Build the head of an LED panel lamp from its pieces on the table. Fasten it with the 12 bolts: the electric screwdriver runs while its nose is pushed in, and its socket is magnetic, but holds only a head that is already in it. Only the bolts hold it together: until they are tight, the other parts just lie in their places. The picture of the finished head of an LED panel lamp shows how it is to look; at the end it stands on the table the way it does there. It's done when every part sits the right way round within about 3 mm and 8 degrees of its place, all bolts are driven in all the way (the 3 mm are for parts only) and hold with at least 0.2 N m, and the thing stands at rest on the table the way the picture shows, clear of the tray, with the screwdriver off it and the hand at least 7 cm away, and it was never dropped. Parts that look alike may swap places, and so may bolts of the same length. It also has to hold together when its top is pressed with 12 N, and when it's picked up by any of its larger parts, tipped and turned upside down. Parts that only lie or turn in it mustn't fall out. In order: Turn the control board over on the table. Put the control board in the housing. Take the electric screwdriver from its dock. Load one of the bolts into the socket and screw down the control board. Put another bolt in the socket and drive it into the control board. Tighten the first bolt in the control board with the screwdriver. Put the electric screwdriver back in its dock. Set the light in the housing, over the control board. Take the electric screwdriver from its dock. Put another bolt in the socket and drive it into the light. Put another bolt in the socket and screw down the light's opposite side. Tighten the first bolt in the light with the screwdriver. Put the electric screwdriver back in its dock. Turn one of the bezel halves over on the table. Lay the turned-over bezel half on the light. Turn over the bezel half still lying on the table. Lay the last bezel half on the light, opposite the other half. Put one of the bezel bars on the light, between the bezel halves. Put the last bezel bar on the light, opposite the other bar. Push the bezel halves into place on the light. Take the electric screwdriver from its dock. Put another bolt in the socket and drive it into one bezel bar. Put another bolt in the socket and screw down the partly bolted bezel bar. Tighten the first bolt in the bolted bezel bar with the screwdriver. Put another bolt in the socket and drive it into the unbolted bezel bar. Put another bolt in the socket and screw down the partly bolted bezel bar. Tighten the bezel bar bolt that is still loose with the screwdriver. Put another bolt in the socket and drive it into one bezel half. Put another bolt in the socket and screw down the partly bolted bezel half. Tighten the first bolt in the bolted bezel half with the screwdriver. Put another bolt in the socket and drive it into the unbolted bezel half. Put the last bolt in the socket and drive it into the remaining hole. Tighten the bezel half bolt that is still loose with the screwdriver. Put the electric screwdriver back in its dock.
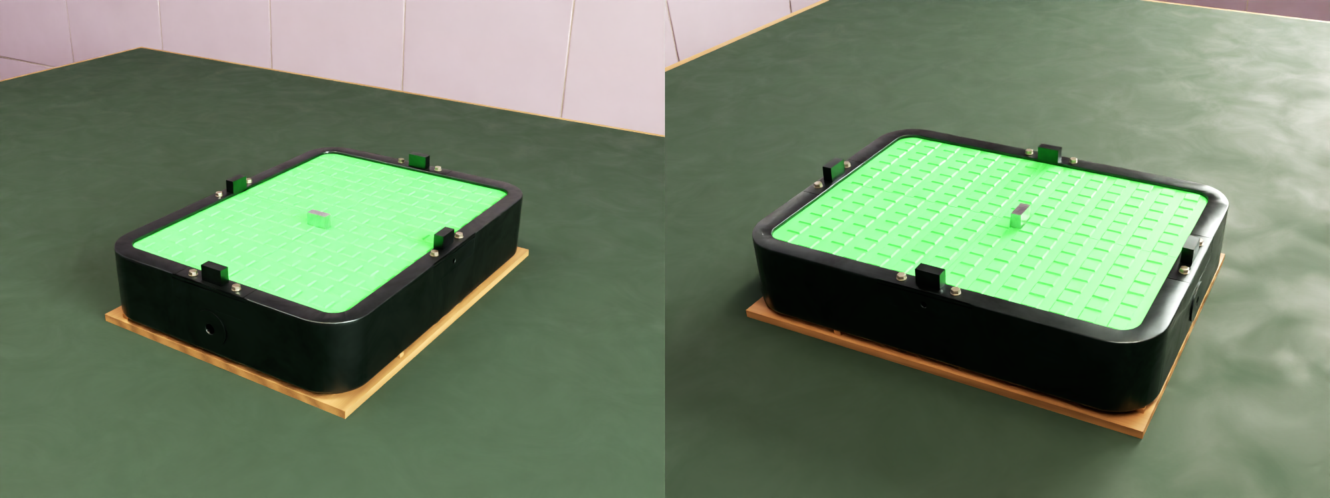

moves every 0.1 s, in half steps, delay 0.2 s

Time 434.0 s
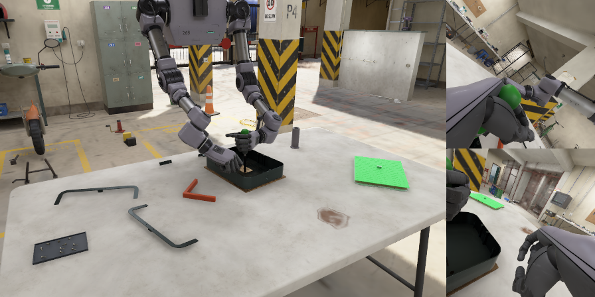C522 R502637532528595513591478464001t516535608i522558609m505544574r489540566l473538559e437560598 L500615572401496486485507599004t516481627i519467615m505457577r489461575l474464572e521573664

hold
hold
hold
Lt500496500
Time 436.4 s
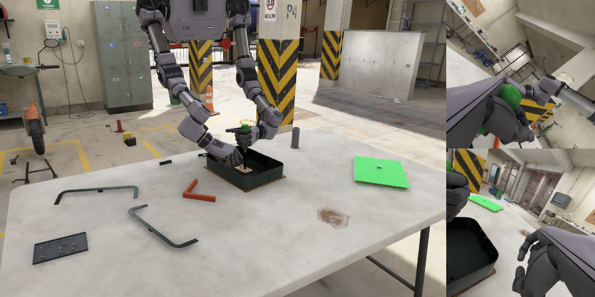C522 R501632532528595513591478464001t516535608i522558609m505544574r489540566l473538559e437555598 L500610572401495486486507599004t515481627i519467615m505457577r489461575l474464572e521568663

hold
hold
Li500501500
hold
hold
Li500503498
hold
hold
Li500502499
hold
hold
hold
hold
hold
hold
hold
hold
hold
hold
hold
hold
hold
hold
hold
Lt501495500
hold
hold
hold
hold
hold
Lt500495500
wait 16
L500494498
L502488499
L500478500
R500498500 L500468500
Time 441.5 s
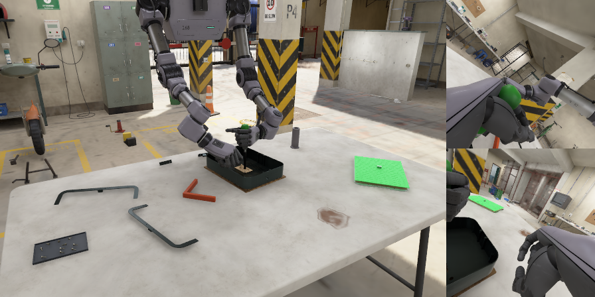C522 R501632532528595513591478464001t516535608i522558609m505544574r489540566l473538559e437555598 L500609572401495486486507599004t516481627i519467615m505457577r489461575l474464572e521568664

R494496501500502500500 L503460503
R481492502500504502500 L508458510500498500500
R463486501500506502500 L515464522500494498500
R446480503501510504500 L521472534499492498500
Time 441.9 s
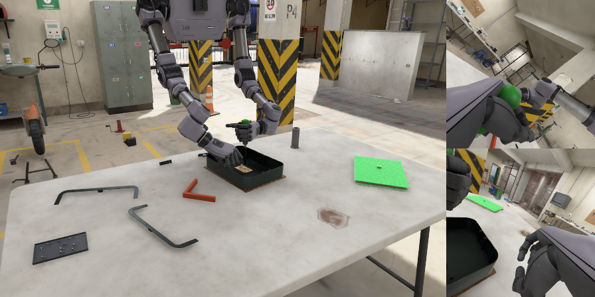C522 R500631532528595513591479463001t516535608i522558609m505544574r489540566l473538559e436557601 L501602572401495486486507599004t516481627i519467615m505457577r489461575l474464572e518570671

R429472503501514504500 L528474544498490500500
R419464505501518506500 L535476552498488500500
R414460508501518506500 L538478557498488500500
R411458511500520508500 L541478561498488500500i500503498
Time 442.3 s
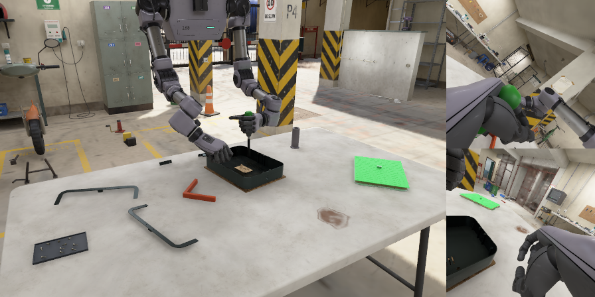C522 R488626533526596511588481456001t516535608i522558609m505544574r489540566l473538559e426565611 L506596580402496480479508598004t516481627i519467615m505457577r489461575l474464572e519571685

R414456516498520508500 L539478561498486500500
R415452520498522510500 L538476563500486500500
R415448527498522510500 L538476565500486500500i500502499
R418444532498522510500 L538476565500486500500
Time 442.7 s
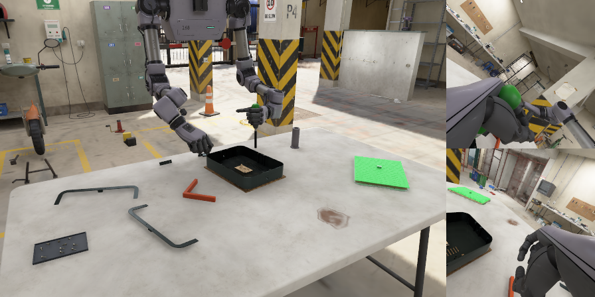C522 R469616536522597506581486443001t516535608i522558609m505544574r489540566l473538559e413570623 L515591592405496470470509595004t516481627i519467615m505457577r489461575l474464572e524569702

R423442539496524509500 L536476564500486502500
R428440542495524511500 L532478563500486502500i500503498
R434440544495524511500 L532478561500486500500
R437438540493524511500 L533480559500488500500
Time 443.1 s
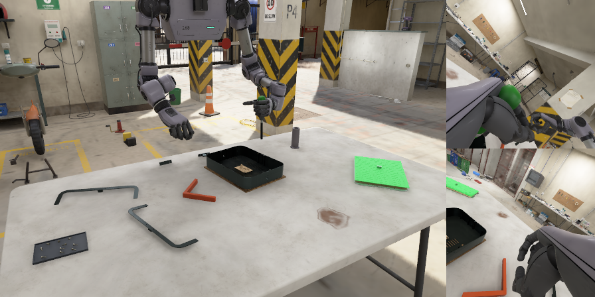C522 R452605543515599500571489431001t516535608i522558609m505544574r489540566l473538559e401571636 L523586605408496461460509591004t516481627i519467616m505457577r489461575l474464572e534562720

R446446536494520509500 L530482553500490502500
R455452534496518509500 L526484547500490502500i500502499
R472470524498512508500 L515488530500492500500
R489488510 L507494512
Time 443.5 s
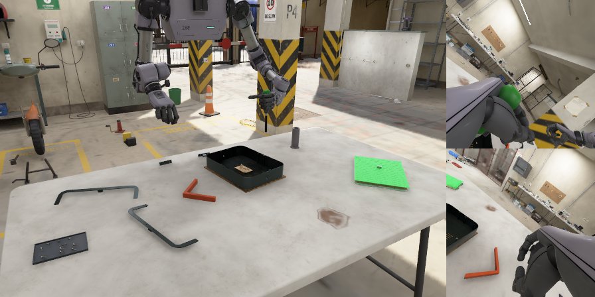C522 R439592552508600494560490420001t516535608i522558609m505544574r489540566l473538559e394570647 L530582618412496453452508588004t516481627i519467615m505457577r489461575l474464572e545550733

Li500503498
R499500498500500500500
R500500500
hold
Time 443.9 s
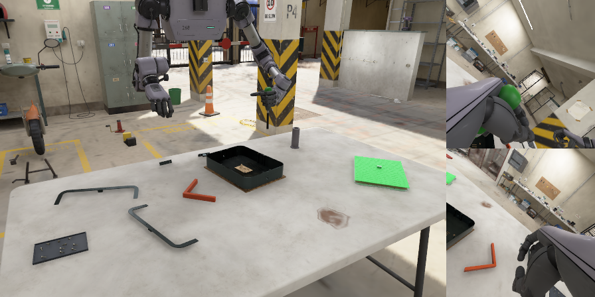C522 R436589554505600493557491418001t516535608i522558609m505544574r489540566l473538559e394570648 L531581620413496450450508586004t516481627i519467615m505457577r489461575l474464572e546549734

Li500502499
hold
hold
Li500503498
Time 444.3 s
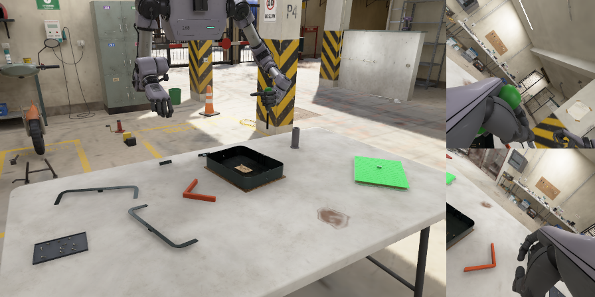C522 R436589554505600493557491418001t516535608i522558609m505544574r489540566l473538559e394570648 L531581620413495450450508586004t516481627i519467615m505457577r489461575l474464572e546549734

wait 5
B499505500
B496516500
B492531500
B489543500
Li500502499 B486553500
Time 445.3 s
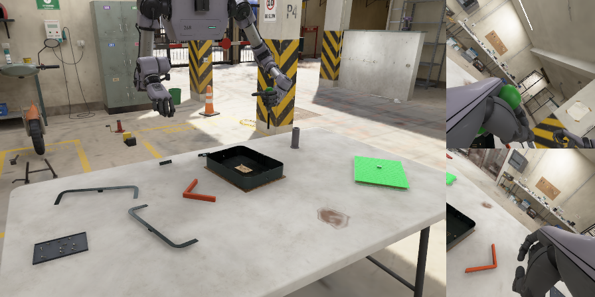C522 R441589557505600493557491418001t516535608i522558609m505544574r489540566l473538559e399570652 L536581624413495450450509586004t516481627i519467615m505457577r489461575l474464572e551549738

B485558500
B484561500
Li500503498 B485558500
B487554500
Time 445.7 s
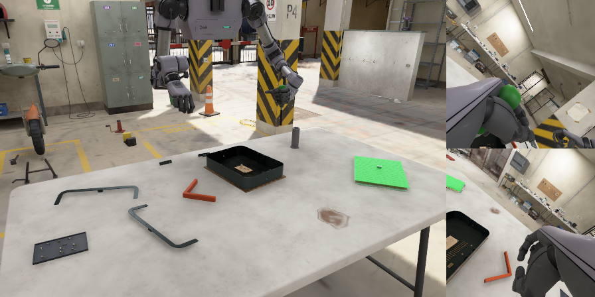C522 R461589574505600493557491418001t516535608i522558609m505544574r489540566l473538559e418570668 L556581640413495450450508586004t516481627i519467616m505457577r489461575l474464572e570549754

B489546500
B491535500
B494521500
hold
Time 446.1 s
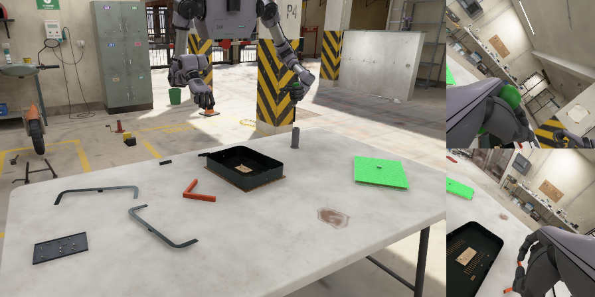C522 R477589587505600493557491418001t516535608i522558609m505544574r489540566l473538559e435570681 L572581653413496450450508586004t516481627i519467615m505457577r489461575l474464572e587549767

hold
hold
Lt500495500
hold
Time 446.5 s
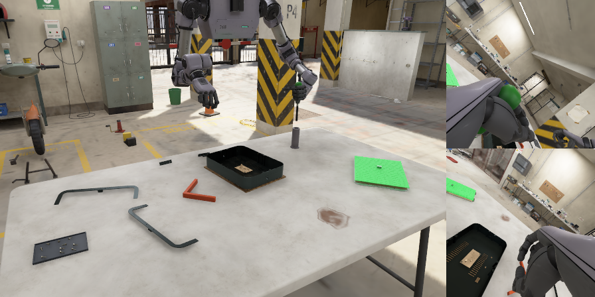C522 R478589588505600493557491418001t516535608i522558609m505544574r489540566l473538559e436570682 L573581654413495450450508586004t516481627i519467615m505457577r489461575l474464572e588549768

hold
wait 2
Li500502499
hold
hold
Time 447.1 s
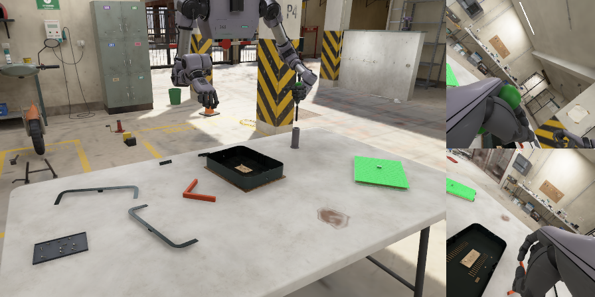C522 R478589588505600493557491418001t516535608i522558609m505544574r489540566l473538559e436570682 L573581654413495450450508586004t515481627i519467614m505457577r489461575l474464572e588549768

Li500503498
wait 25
Li500502499
hold
Li500502498
hold
hold
L500500500i500501500
L501508502
L505518503
L505528503i500503498
L505532503
L501528502
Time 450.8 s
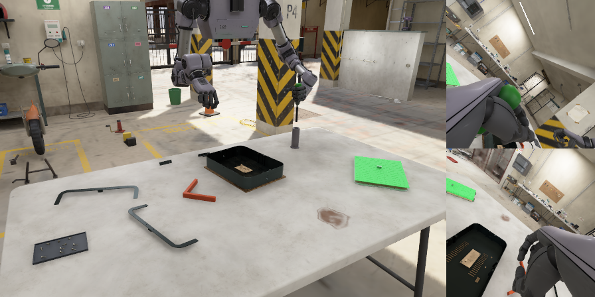C522 R478589588505600493557491418001t516535608i522558609m505544574r489540566l473538559e436570682 L574584655413495450450508586005t515481627i519466616m505457577r489461575l474464572e586550767

L501518502i500502499
L500508500
hold
hold
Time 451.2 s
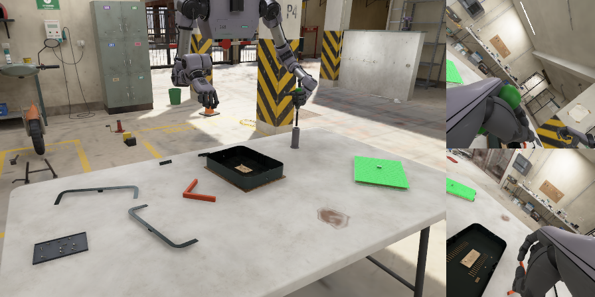C522 R478589588505600493557491418001t516535608i522558609m505544574r489540566l473538559e436570682 L574589655413495450450508586004t515481627i519467615m505457577r489461575l474464572e584553765

hold
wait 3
L502502500
L502508500
L500512500
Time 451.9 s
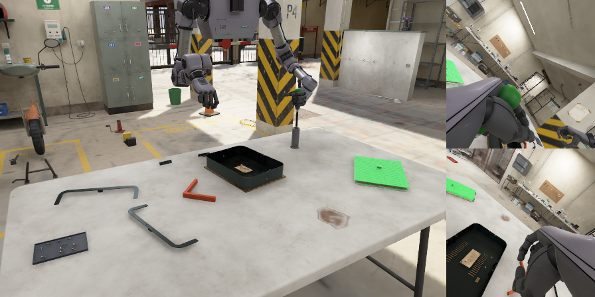C522 R478589588505600493557491418001t516535608i522558609m505544574r489540566l473538559e436570682 L574589655413495450450508586004t515481627i519467616m505457577r489461575l474464572e584553765

L500512500
L500510500
L500510500
L500510500
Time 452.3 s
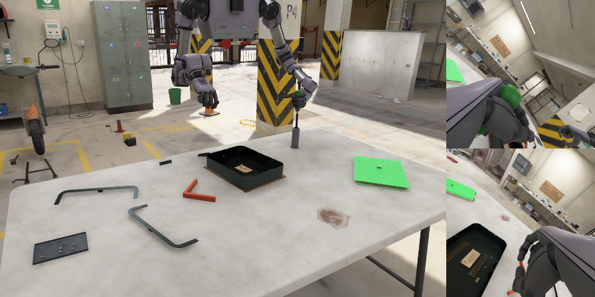C522 R478589588505600493557491418001t516535608i522558609m505544574r489540566l473538559e436570682 L574592655413495450450508586004t515481627i519467616m505457577r489461575l474464572e583554764

L500510500
L502510500
L502510499
L500506498
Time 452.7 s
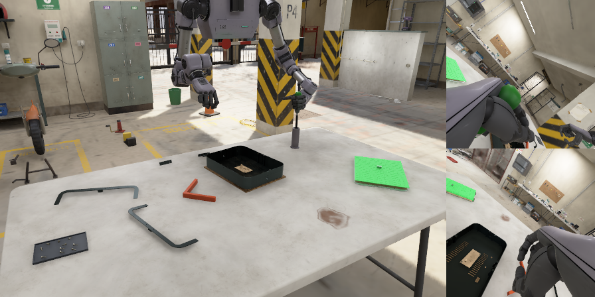C522 R478589588505600493557491418001t516535608i522558609m505544574r489540566l473538559e436570682 L574594655413495450450508586004t515481627i519467616m505457577r489461575l474464572e582555763

hold
hold
hold
hold
hold
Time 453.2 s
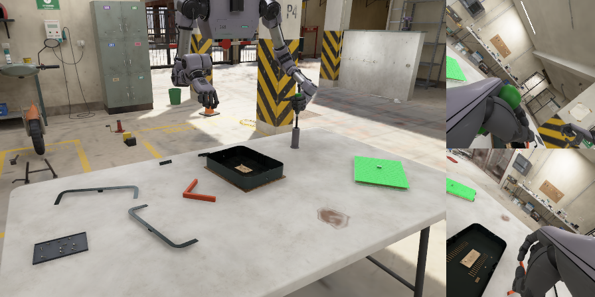C522 R478589588505600493557491418001t516535608i522558609m505544574r489540566l473538559e436570682 L574595655413495450450508586004t515481627i519467616m505457577r489461575l474464572e581556762

hold
L502508500
L502518500
L500536500500500500500
L500552498
L500560498
L502562500
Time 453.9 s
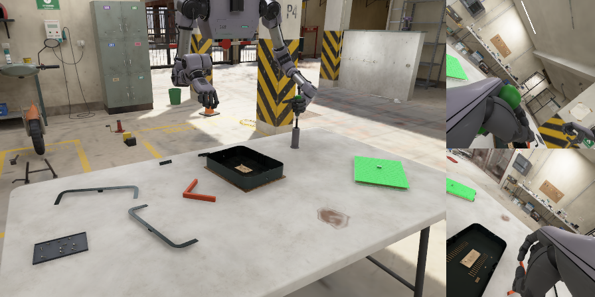C522 R478589588505600493557491418001t516535608i522558609m505544574r489540566l473538559e436570682 L574601655413495450450508586004t515481627i519467616m505457577r489461575l474464572e579559757

L502554500
L500538498
L500520498
hold
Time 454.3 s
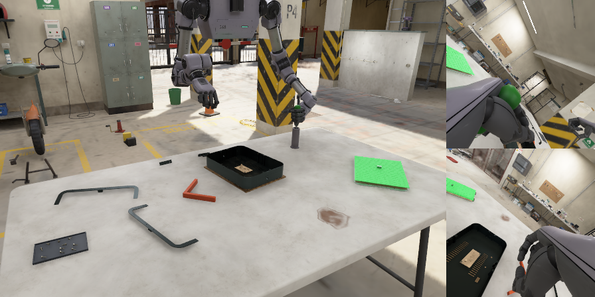C522 R478589588505600493557491418001t516535608i522558609m505544574r489540566l473538559e436570682 L574613655413494450450508586004t515481627i519467616m505457577r489461575l474464572e577564749

hold
hold
hold
L500500500
hold
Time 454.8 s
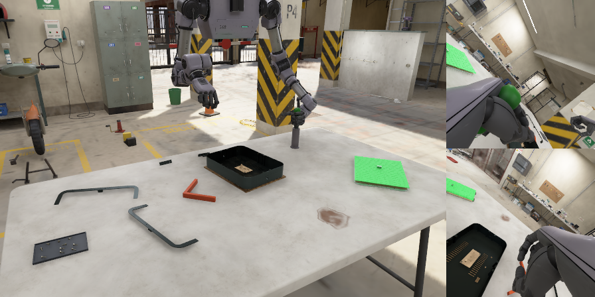C522 R478589588505600493557491418001t516535608i522558609m505544574r489540566l473538559e436570682 L574615655413495450450508586004t515481627i519467616m505457577r489461575l474464572e577564748

Li500503498
L500502500
L502504500
L502506500i500502499
L500506500
L500508500
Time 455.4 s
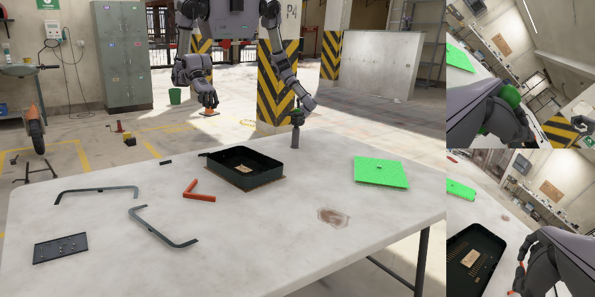C522 R478589588505600493557491418001t516535608i522558609m505544574r489540566l473538559e436570682 L574615655413495450450508586004t515481627i519467615m505457577r489461575l474464572e577564747

L500510500t501495500i500503498
L500510500
L500498500
L500498500
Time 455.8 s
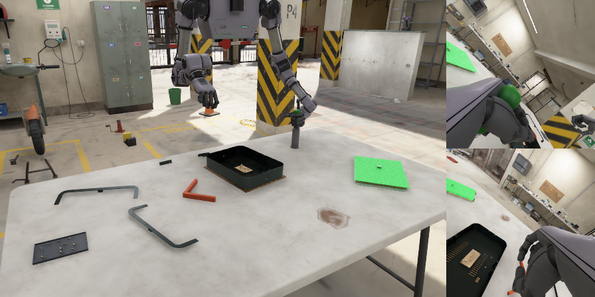C522 R478589588505600493557491418001t516535608i522558609m505544574r489540566l473538559e436570682 L574617655413495450450509586004t516481627i519467615m505457577r489461574l474464572e576565746

Li500502499
Lt500495500
hold
hold
Li500503498
